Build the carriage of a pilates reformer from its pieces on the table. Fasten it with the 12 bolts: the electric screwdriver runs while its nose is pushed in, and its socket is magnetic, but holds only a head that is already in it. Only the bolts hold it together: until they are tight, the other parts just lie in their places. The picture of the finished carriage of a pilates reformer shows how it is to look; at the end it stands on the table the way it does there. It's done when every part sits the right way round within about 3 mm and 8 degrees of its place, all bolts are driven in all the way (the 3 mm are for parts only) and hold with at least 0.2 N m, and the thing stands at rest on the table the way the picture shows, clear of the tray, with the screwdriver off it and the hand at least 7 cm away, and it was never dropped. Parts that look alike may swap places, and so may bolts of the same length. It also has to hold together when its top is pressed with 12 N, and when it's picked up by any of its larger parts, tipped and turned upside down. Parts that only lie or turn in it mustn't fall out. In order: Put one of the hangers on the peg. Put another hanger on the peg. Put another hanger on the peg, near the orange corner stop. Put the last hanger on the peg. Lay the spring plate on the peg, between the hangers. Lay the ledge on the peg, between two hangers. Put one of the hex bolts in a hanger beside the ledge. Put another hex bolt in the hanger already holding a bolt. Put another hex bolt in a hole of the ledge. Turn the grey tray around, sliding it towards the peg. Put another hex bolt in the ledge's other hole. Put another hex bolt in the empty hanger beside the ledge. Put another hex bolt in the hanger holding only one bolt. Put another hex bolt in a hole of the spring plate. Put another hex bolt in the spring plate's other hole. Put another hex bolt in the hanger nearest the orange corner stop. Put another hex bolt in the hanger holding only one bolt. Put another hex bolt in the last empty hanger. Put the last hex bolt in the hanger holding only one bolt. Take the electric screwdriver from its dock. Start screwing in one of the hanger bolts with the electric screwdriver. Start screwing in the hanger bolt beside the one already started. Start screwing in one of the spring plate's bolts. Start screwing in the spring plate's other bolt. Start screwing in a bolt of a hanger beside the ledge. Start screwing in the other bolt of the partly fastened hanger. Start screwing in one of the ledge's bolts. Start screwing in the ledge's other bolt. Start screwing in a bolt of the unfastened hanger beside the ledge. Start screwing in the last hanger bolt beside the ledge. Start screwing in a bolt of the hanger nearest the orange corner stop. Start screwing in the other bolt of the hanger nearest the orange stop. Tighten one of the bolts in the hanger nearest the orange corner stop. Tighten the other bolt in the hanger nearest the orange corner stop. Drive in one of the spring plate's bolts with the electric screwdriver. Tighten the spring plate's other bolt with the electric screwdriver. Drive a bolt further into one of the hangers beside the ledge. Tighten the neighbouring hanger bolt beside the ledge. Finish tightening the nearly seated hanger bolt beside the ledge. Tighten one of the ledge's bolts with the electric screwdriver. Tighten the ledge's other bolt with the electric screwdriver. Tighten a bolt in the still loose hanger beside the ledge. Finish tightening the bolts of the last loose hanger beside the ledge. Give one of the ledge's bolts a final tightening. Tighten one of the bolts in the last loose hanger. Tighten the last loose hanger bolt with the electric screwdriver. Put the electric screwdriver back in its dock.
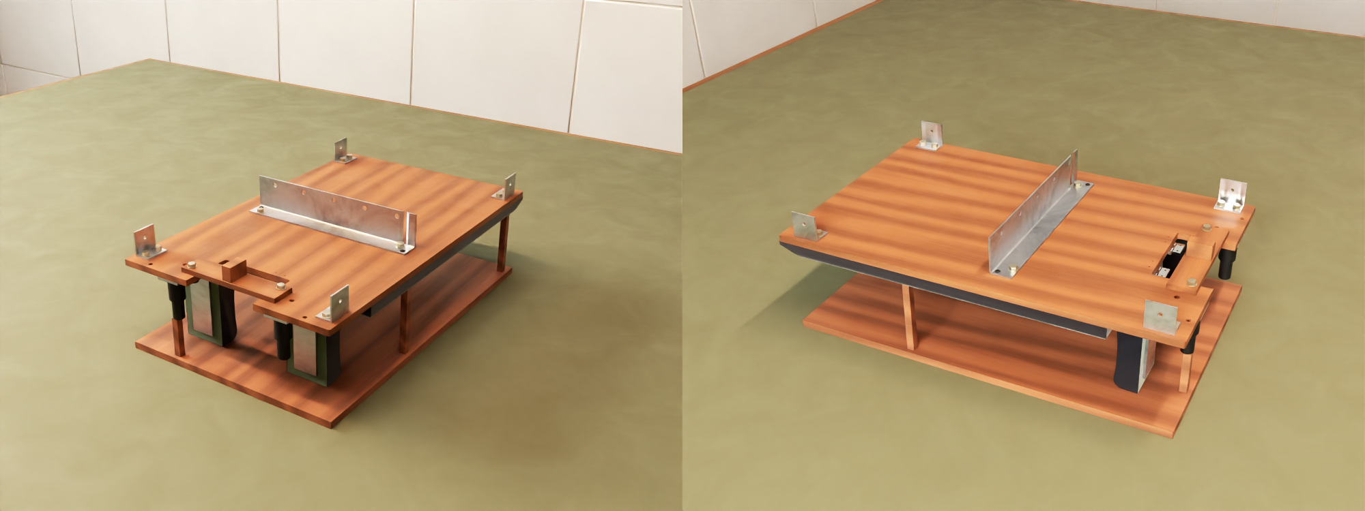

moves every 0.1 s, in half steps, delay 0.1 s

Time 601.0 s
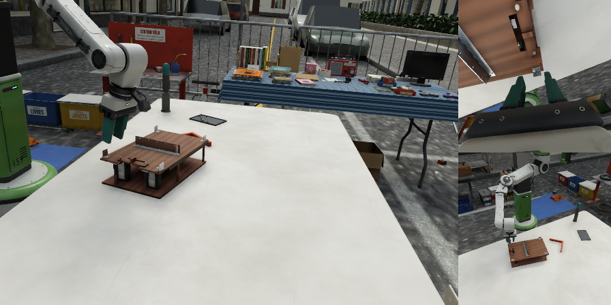C521 R424590501475597506461496408040e376490529

R496476499503472494500
R494490499505458493500
R494500499505450493500
R494506499506446491500
R490508500506442491500
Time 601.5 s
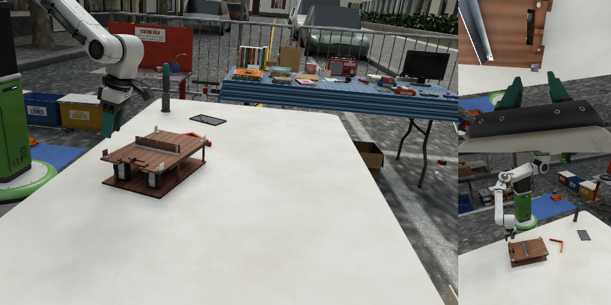C521 R423585501479598502495501400056e371486528

R492510501506442491500
R492510501506444491500
R494508501506444491500
R492508501504442490500
R491510503506442491500
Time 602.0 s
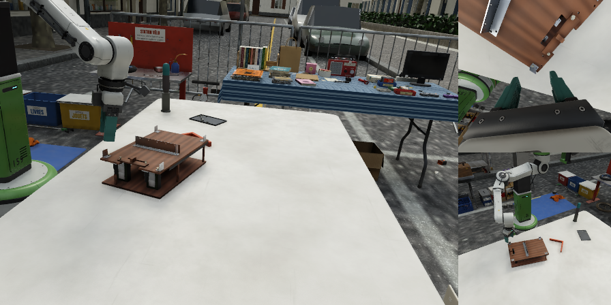C521 R421588501488599498547504412060e363486528

R492510501506442491500
R494510501506444491500
R493510503506448491500
R493508503505454493500
R496504501503466494500
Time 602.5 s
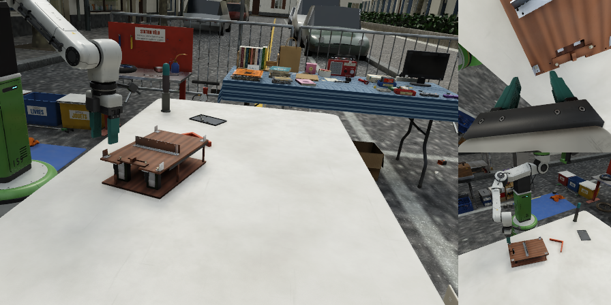C521 R418591501498600499585501447060e356489529

R498502502503480496500
R498502502500490498500
hold
hold
hold
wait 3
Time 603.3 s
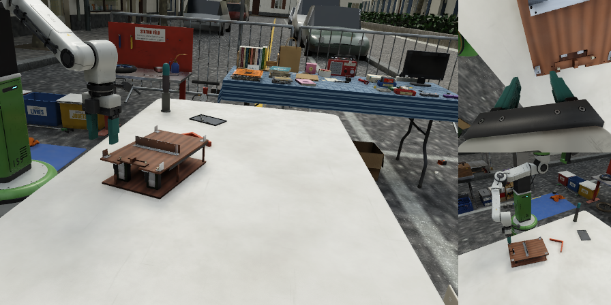C521 R418591501500600500591500460060e353490530

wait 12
R500500500500500500460
R502504500500500500460
R502508500500500500460
R502516500
R500522500500500500460
R502524500
R502522500
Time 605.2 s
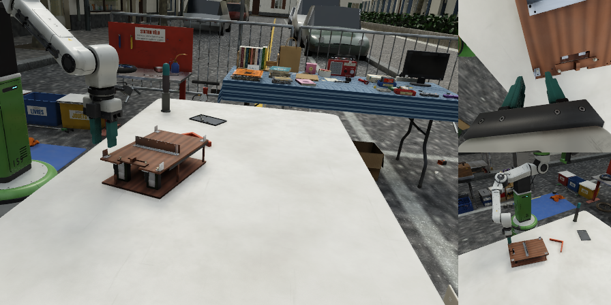C521 R418595501500600500592500460038e355492530

R500518500
R500516500
R500512500
R500508502
hold
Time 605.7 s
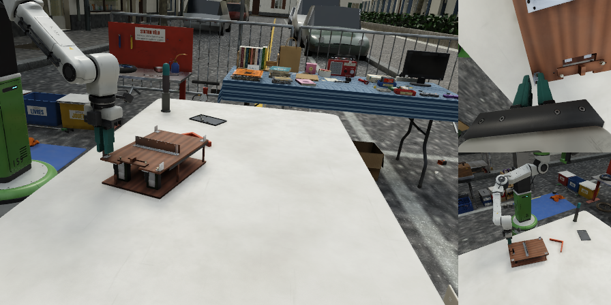C521 R419600501500600500591500460016e356496531

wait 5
R500500500500500500484
hold
hold
hold
hold
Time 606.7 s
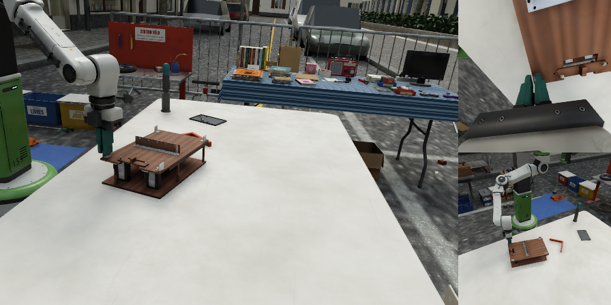C521 R419600502500600500591500460004e356496531

hold
hold
hold
hold
hold
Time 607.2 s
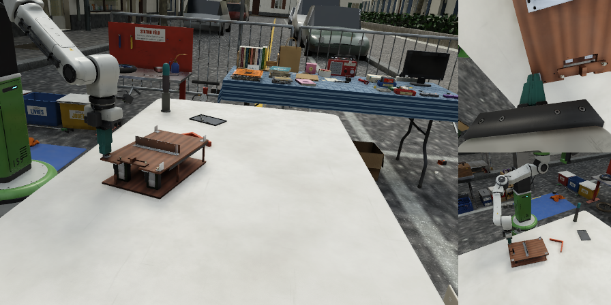C521 R419600502500600500591500460000e356496531

hold
hold
hold
hold
hold
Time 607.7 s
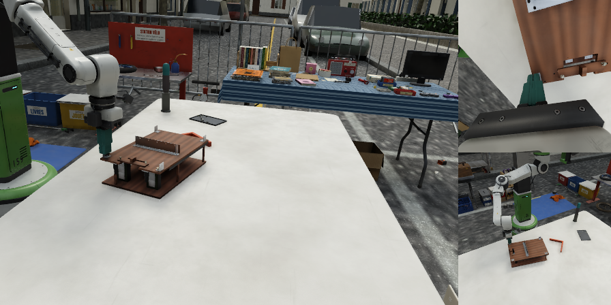C521 R419600502500600500592500460000e356496531

hold
hold
R498498500
R498496500
R500494500
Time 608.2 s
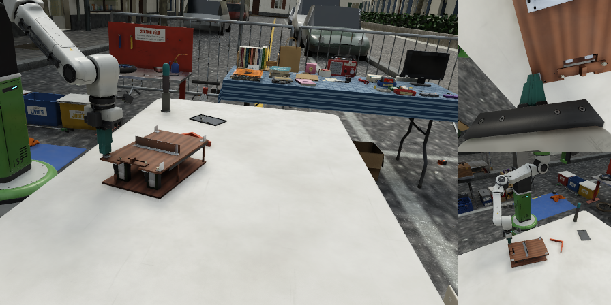C521 R419600502500600500592500460000e356496531

R502492500
R500494498500498500500
R500496498500496500500
R502498498500494500500
hold
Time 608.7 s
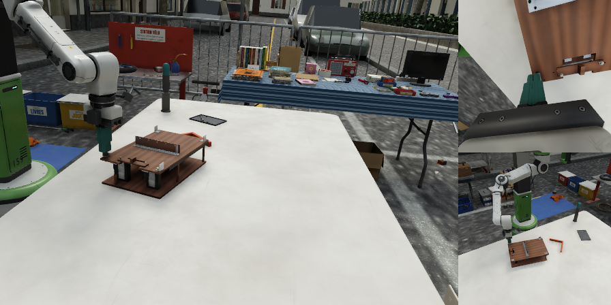C521 R419599501500600500592500461000e356495531

R500500500
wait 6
R500500502
hold
hold
R498498500
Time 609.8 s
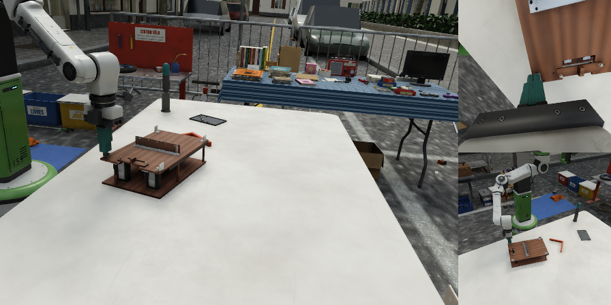C521 R419599501500600500593500463000e356495531

hold
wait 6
R500500500
R500502500
hold
R500504502
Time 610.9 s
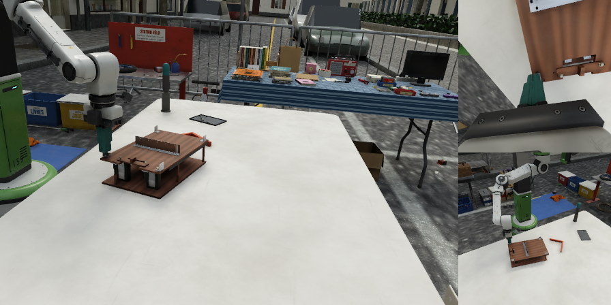C521 R419599501500600500593500463000e356495531

R500504502
R500504500
hold
R500502500
hold
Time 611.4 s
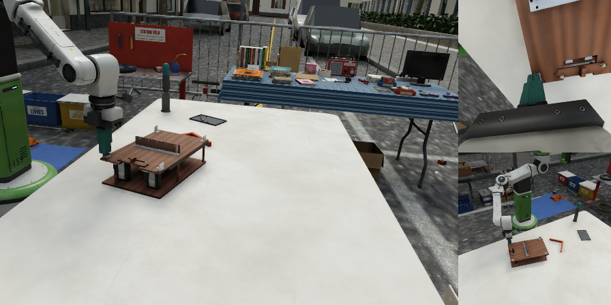C521 R419600501500600500593500463000e356496531

hold
hold
hold
hold
hold
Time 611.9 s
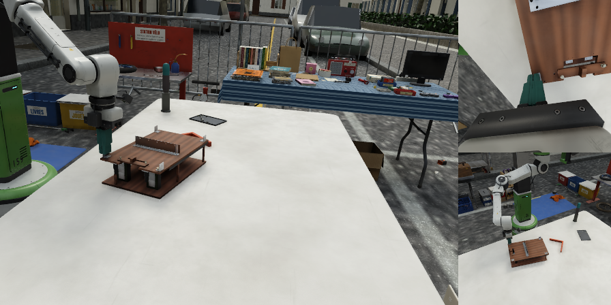C521 R419600501500600500593500463000e356496531

hold
hold
R500500500500500500514
R500500500500500500512
hold
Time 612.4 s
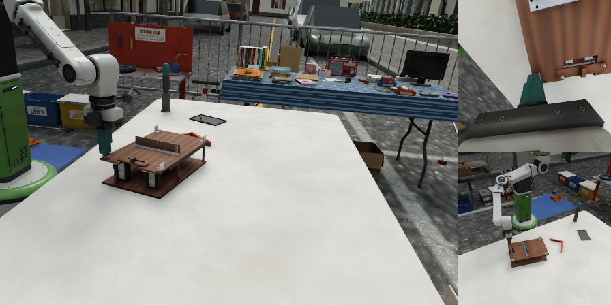C521 R419600501500600500593500463000e356496531

hold
hold
hold
R500498500
R500494500
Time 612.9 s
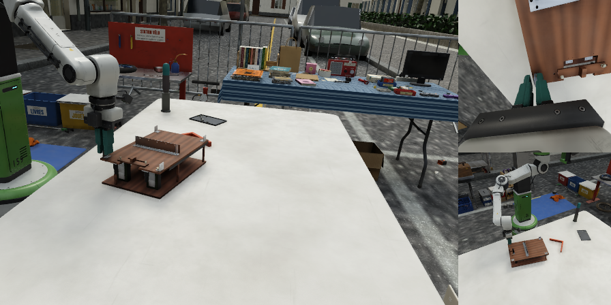C521 R419600501500600500593500463012e356496531

R500488500
R500480500
R500472500500500500540
R500466500500500500540
R500464500500500500540
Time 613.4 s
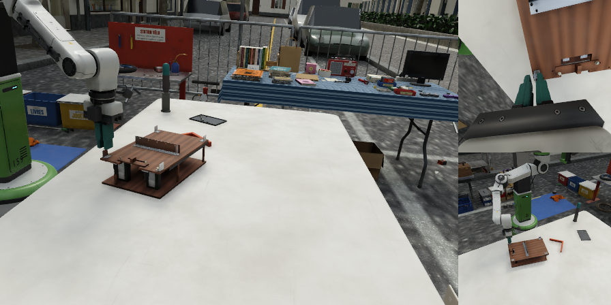C521 R419595501500600500593500463012e355493530

R500470500500502500540
R500478500500502500540
R500490500500500500540
R500496500500500500536
hold
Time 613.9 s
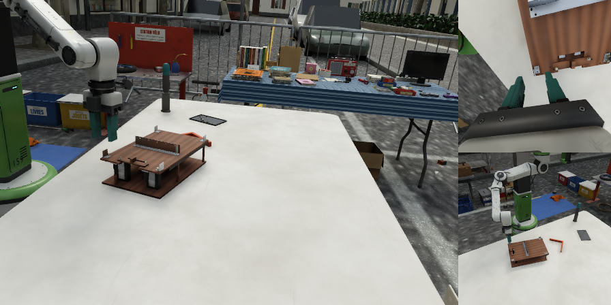C521 R419590501500600499593500462048e354489530

hold
hold
hold
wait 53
R499500504500498500468
R505502515503498496500
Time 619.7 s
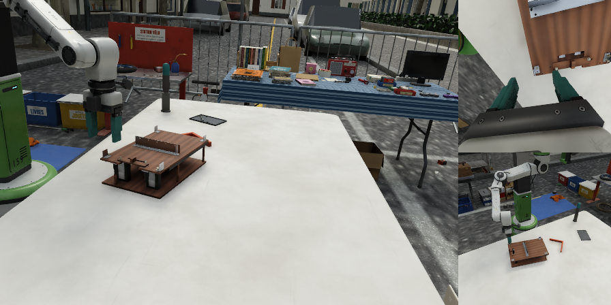C521 R419590501500600499593500462070e354489530

R513504533505498495500
R521506556508496491500
R525506577510494488500
R531500591511494486500
R536494596513496486500
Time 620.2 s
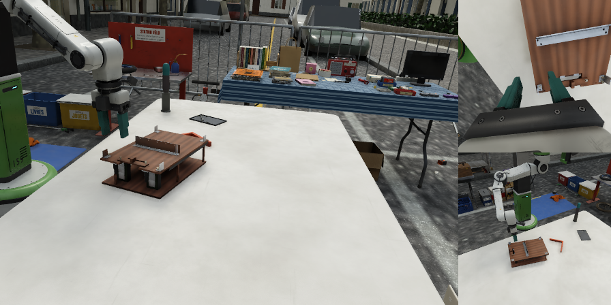C521 R424591515508600506594495466049e351490530

R536494598513496486500
R532502595513494486500e488526508
R530514595515494486500
R531524593514496488500
R531526593514496488500
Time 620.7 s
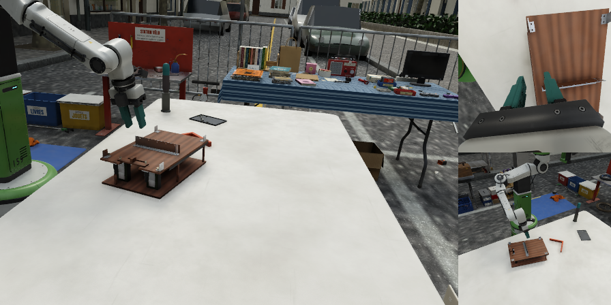C521 R432591539519597517594487469038e349496532

R535518593514496488500
R535508593516496489500
R534504595516496489500
R534508597516498489500
R532514597516498491500e518552515
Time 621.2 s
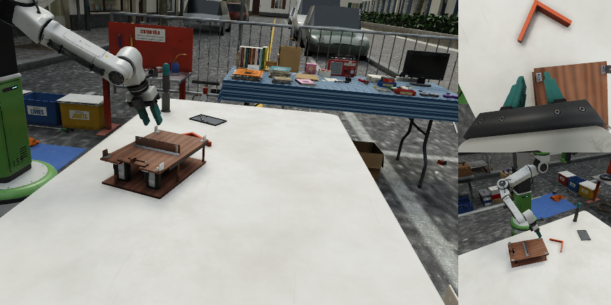C521 R443596567529590532593481470038e352506534

R528518596516498493500
R528520596516498493500
R530518599517498493500
R530514599517498493500
R529512600517500493500e527554529
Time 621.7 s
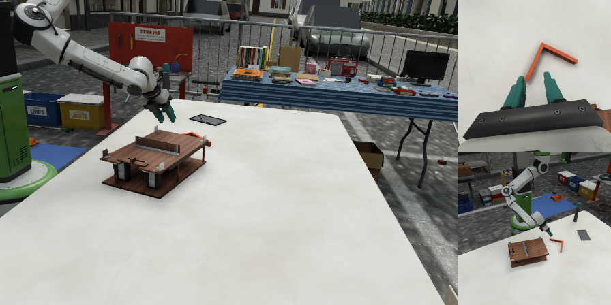C521 R451601593534582546592479468038e359520539

R527510600517500495500
R530508599517500497500e532552536
R532506597517500497500
R534506599517500497500
R532508599519500497500
